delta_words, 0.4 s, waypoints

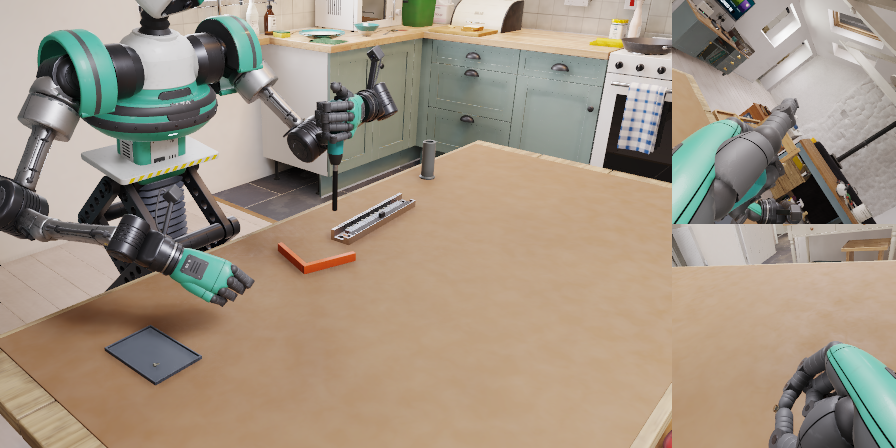R -167 575 1014, 42 69 58, 82 -2 -57, 0, tips 18 40 106, 19 52 108, 7 45 63, -11 43 56, -22 42 51. L -54 282 1158, -95 -3 -31, -31 1 95, 0, tips 65 -96 79, 21 -45 80, 5 -43 81, -11 -36 77, -29 -50 77. Base. Camera 658, 0 41 91, 100 -1 0

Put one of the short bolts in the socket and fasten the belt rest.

R right 36 up 9 away 36 tipaway 9 ccw 1 tipright 6t503516490i504485489m500499500r500500500l500500500 L down 1 tipaway 0t500500500i500500497m500499497r500499496l500500500 B500500500
